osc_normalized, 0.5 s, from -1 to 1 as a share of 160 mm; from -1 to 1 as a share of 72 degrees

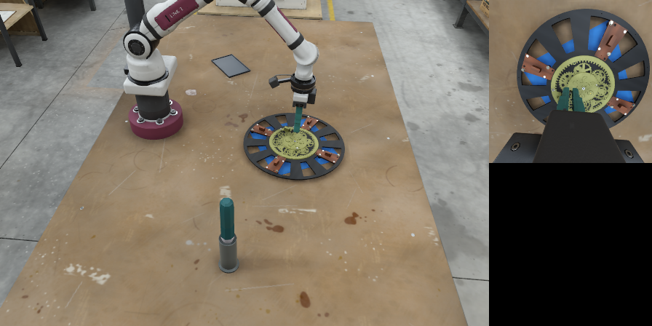R 453 -34 809, -1 0 -100, -10 -99 0, 6. Camera 385 -996 1563, -7 72 -69, 100 10 0

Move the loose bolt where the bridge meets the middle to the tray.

[-0.065, 0.107, 0.070, 0.000, 0.000, 0.052, 0.91]
